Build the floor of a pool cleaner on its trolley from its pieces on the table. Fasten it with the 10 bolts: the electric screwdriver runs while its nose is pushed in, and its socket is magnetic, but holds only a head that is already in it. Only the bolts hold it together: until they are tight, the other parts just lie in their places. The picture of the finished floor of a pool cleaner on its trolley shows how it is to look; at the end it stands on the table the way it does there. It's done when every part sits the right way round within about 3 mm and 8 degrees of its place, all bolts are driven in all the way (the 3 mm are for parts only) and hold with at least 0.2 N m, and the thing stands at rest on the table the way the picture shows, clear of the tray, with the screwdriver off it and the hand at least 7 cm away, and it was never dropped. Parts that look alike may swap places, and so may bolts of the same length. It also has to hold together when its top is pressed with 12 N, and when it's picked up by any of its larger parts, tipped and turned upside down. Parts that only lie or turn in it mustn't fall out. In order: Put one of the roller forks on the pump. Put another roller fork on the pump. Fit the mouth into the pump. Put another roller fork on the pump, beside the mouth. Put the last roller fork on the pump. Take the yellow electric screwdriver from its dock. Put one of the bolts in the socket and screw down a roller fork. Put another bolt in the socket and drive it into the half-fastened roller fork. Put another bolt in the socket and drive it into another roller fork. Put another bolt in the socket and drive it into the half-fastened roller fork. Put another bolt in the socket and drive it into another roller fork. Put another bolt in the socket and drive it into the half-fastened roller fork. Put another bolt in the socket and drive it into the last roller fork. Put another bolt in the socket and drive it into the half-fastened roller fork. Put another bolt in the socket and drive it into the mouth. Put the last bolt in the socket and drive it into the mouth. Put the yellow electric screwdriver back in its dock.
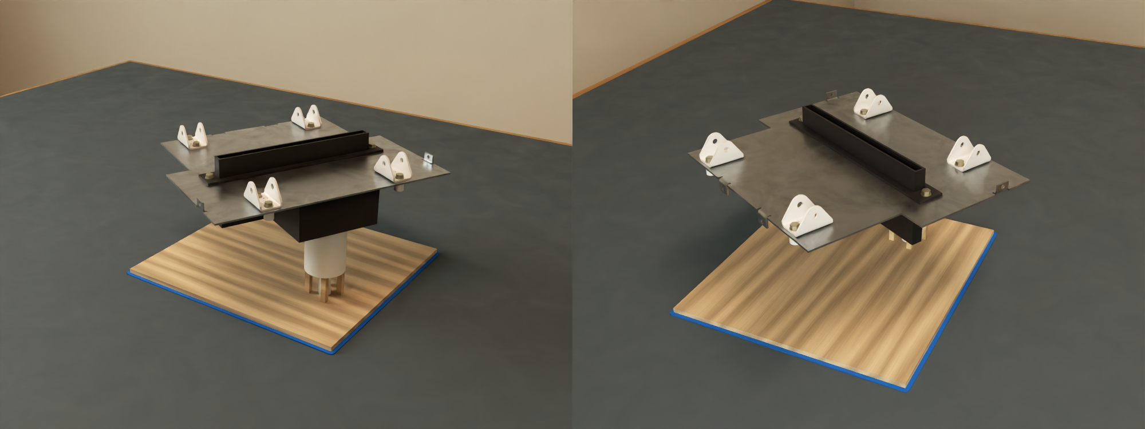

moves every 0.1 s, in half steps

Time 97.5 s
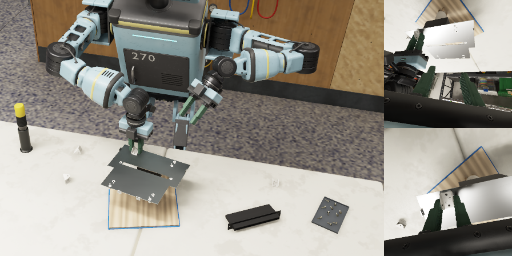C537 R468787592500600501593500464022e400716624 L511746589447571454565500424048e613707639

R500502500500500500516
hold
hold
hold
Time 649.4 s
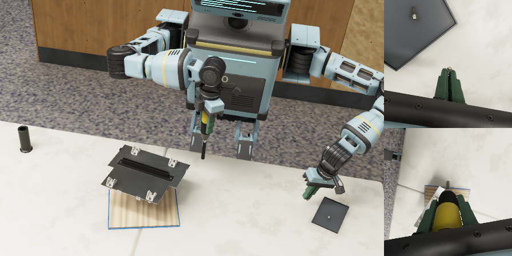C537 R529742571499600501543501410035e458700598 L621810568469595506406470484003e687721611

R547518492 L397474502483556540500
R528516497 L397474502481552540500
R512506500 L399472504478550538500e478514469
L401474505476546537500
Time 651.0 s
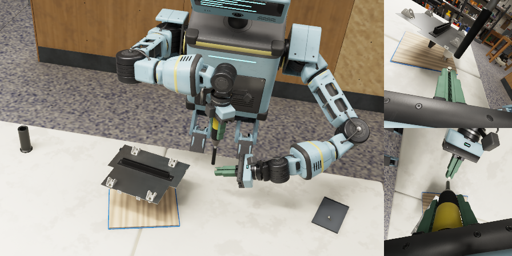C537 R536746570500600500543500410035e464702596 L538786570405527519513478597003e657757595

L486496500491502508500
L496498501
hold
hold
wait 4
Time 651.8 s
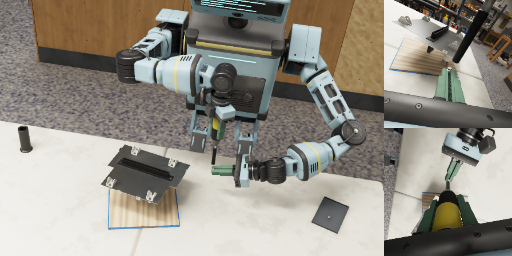C537 R536746570500600500543500410035e464702596 L536786570405524519515482597003e656758595

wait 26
R500500500
R500506500
R500512500
R500514500
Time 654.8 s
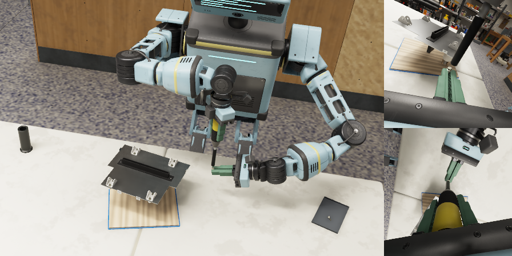C537 R536748570500600500543500410035e464702595 L536786570405524519515482597003e656758595

R500512500
R502508500
R502506500
R500504500
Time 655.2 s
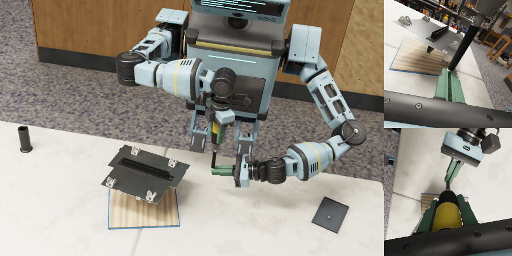C537 R536750570500600500543500410035e464704595 L536786570405524519515482597003e656758595

R500502498
R499502496 L500498500
R497502496
R497502496
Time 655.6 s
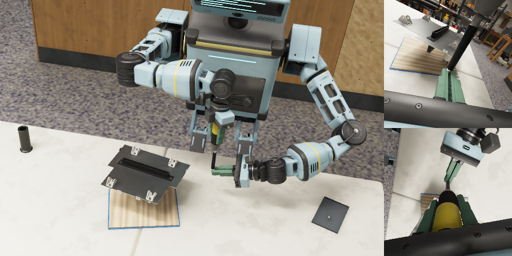C537 R536750569500600501543501410035e464704595 L536786570405525519515482597003e656758595

R497502496498508500500 L498496500498502502500
R500502498498534500500 L498496500497502505500
R500502498498560500500 L500496500495500505500
R500502500498568500500 L500498500493500505500
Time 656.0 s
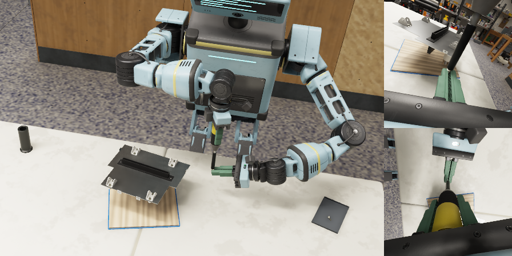C537 R536750569500600501521501402035e464704595 L536786570405523519515485598003e655759596

R500502500498566500500 L500498500493500505500
R500502500498566500500 L500498500493500505500
R500502500498566500500e500488502 L498496500492500503500
R500502500498564502500 L498496500492500503500
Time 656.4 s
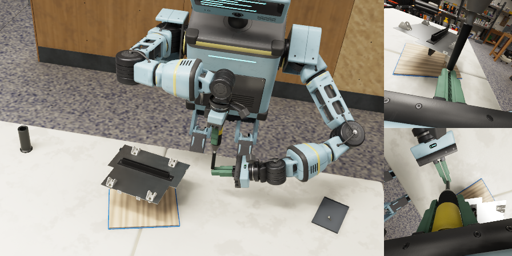C537 R536751569500600501465501406035e464702596 L536786570404522517516492598003e655761597

R500502502498562500500 L500498502493500505500
R500500500498562500500 L500500502493500505500
R500498500498552500500 L500498500492500503500
R500500500498528500500 L500498500492502503500
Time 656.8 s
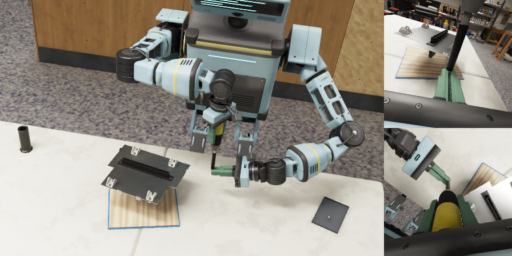C537 R536751570500600501433501426035e464701596 L536786570403520516516497599003e655762598

L500500500494502503500
R500500500498502500500 L500500500
hold
hold
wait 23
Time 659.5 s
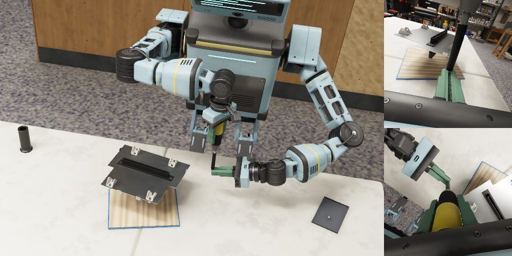C537 R536751570500600501430501429035e464701596 L536786570403519516516499599003e655763599

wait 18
L500500502500500500515
L500500502500500500507
hold
hold
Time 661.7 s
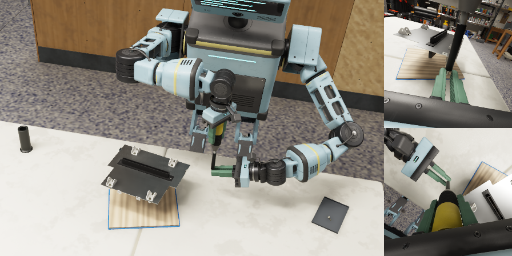C537 R536751570500600500430500429035e464701596 L536786570403520516516499599010e655763599

hold
R500496500
R498492500
R494482501
R486472502
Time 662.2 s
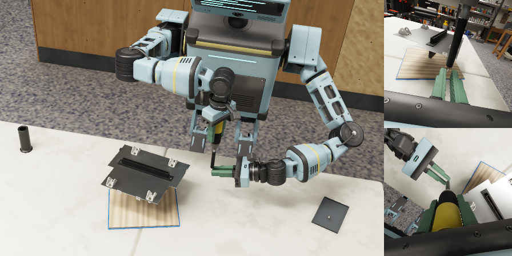C537 R535749570500600500430500429035e463700596 L536786570403519516516499599009e655763599

R470464505 L502500500
R450464507 L508502499497500496500
R426468509 L522506496493500493500
R410476510 L539510493486502488500
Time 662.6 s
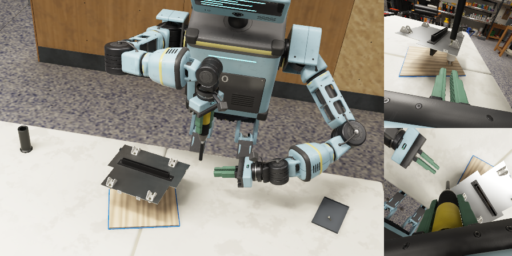C537 R523742571500600500430500429035e454698601 L539787569404523515517503599009e657761599

R406484510e424496544 L563518489480506479500
R404492511 L583524485475508472500e550444497
R400496508 L593528486472510468500
R396492506 L594524481470512469500
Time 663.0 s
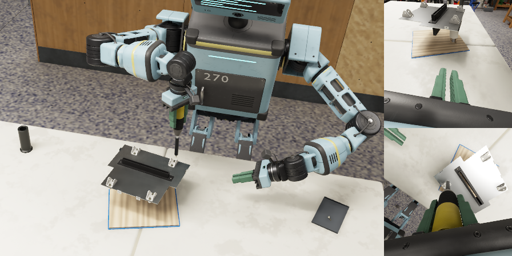C537 R501740573501600500430500429035e438697612 L558792566412546514525518595009e667750599

R396504508 L593532486474514468500
R400498508 L592522480474514470500
R402496509 L594524479476514470500
R406500509 L596526481476516468503
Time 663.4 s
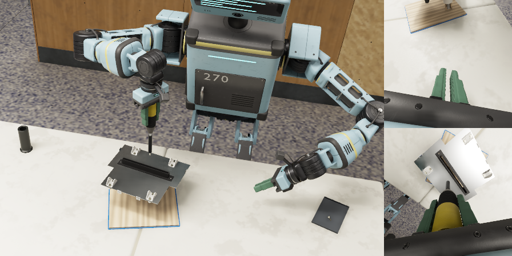C537 R479740575501600500430500429035e425701625 L578798562427567512540528587011e675742602

R408510508 L594524481476518468503
R412518507 L595522483478520469496e520466511
R422520508 L596524481480520467500
R436516505 L600524478482520467500
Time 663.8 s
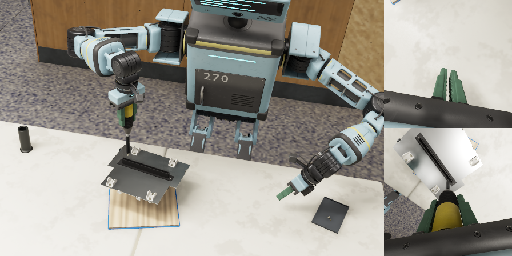C537 R461745577501600500430500429035e417705637 L599803558447584509559529575007e680735605

R456512504 L602526482482522467500
R476506502 L604522482482524467500
L598520483486524466500
R498498500 L594518481488522466500
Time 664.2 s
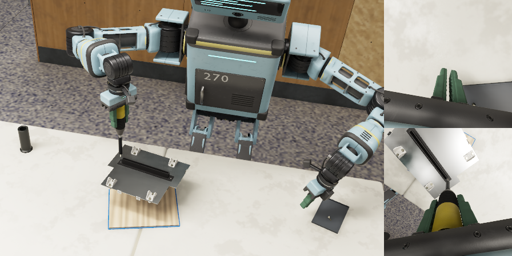C537 R456746577500600500430500429035e415707641 L621808554471595505577520560007e683732608

L596518481488524466500
L595518483490524467500
L583516485493520471500
L563514487494516477500e502492498
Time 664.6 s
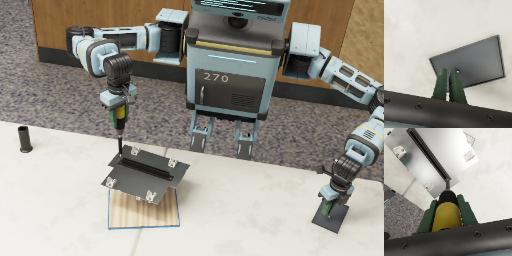C537 R456746577500600500430500429035e415707641 L640811551493600502589505545007e684730610

L541508491495512485500
L525504493498506490500
L512502498
hold
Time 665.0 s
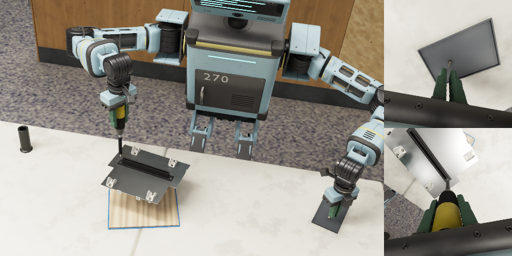C537 R456746577500600500430500429035e415707640 L645812549500600500591500542007e685729609

L500500502
hold
hold
hold
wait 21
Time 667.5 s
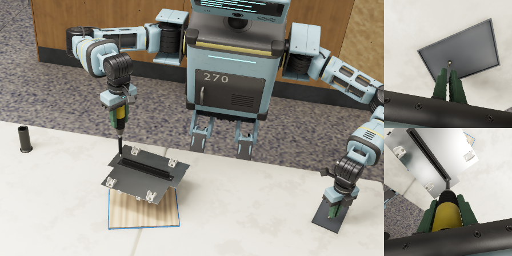C537 R456746577500600500430500429035e415707640 L645812550500600501591500542007e685729609

hold
hold
hold
hold
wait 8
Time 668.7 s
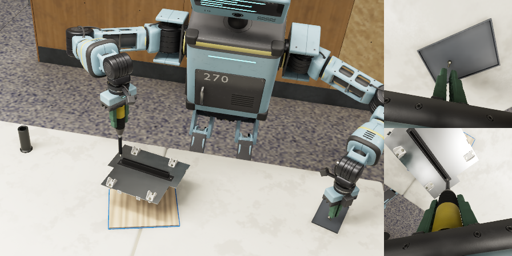C537 R456746577500600500430500429035e415707640 L645812550500600501591500542007e685729609

hold
hold
hold
hold
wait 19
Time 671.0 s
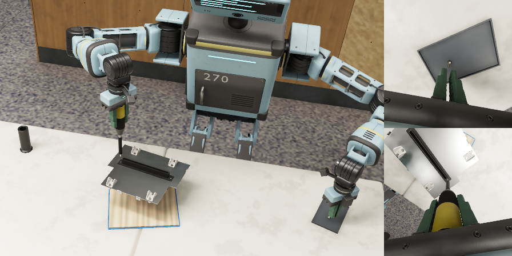C537 R456746577500600500430500429035e415707640 L645812550500600501591500542007e685729609

hold
hold
hold
hold
R500504500e500494502 L500504500
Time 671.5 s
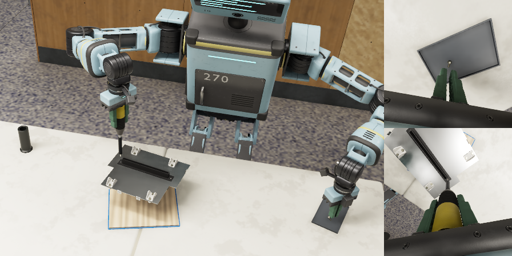C537 R456746577500600500430500429035e415707640 L645812550500600501591500542007e685729609

R500514502 L500516500500502500500
R498522502 L500526500
R500524502 L500530502
R500514502 L500524500
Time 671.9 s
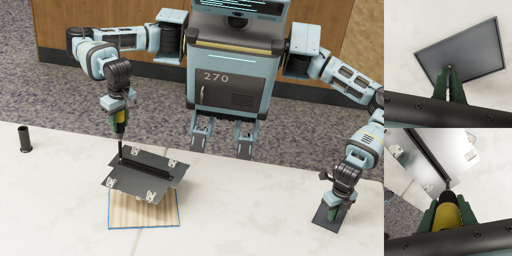C537 R456750578500600500430500429035e414708641 L645817550500600501591500541007e683731608

R500510502 L500516500
R500506500 L500510502
R500504500 L498504502
R502504500
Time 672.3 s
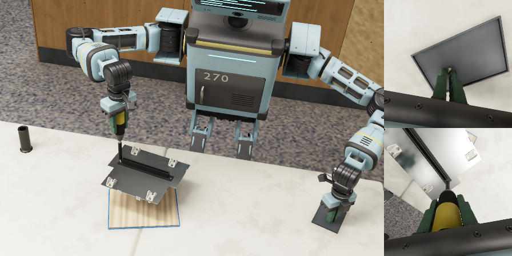C537 R456753578500600500430500429035e414708642 L644819550500600500591500541007e683732608

R502504500 L498500502
L499500504
R500504500
hold
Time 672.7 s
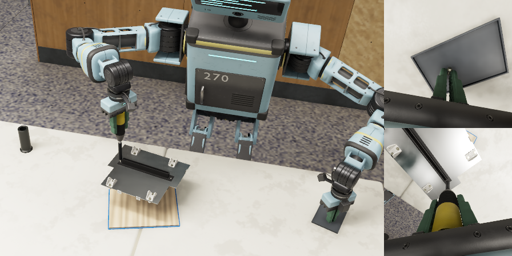C537 R456753578500600500430500429035e414709641 L644819550500600500591500541007e683732608

L500500500500500500493
hold
hold
hold
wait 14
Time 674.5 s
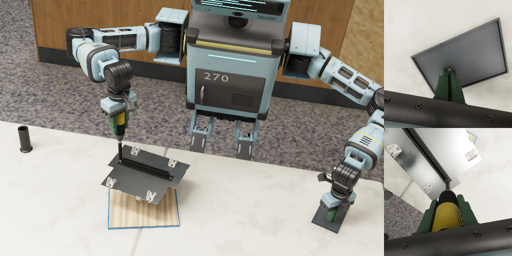C537 R456753578500600500430500429035e414709641 L644819550500600500591500541003e683732608

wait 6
R502502498
R504500497
R503502495
R504502497
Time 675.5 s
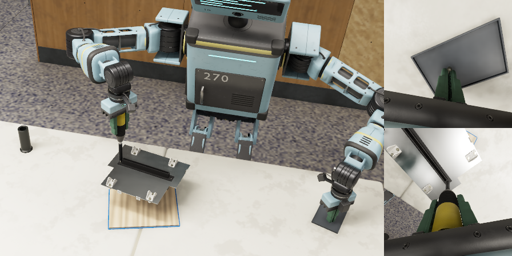C537 R456753577500600500430500429035e415709641 L644819550500600501591500541003e683732608

R502500500
R500498502
R498500502
hold
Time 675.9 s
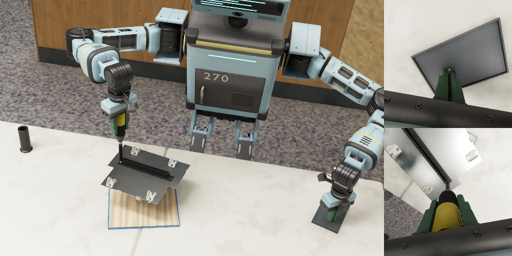C537 R456754577500600500430500429035e414709641 L644819550500600500591500541003e683732608

R500498500
hold
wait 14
R500502500 L500498500
R500506500 L500492500
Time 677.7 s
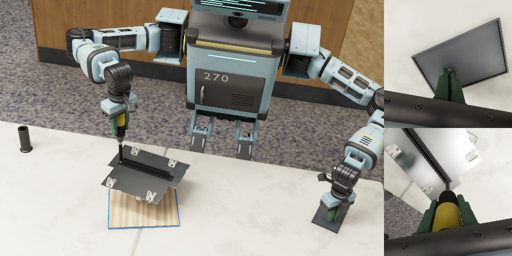C537 R456754577500600500430500429035e414709641 L644819550500600501591500541003e683732608

R500510502 L490484502501498504500
R500510502 L474478503501492508500
R500514500 L454476504504486513500
R500514500 L436476503506482521500
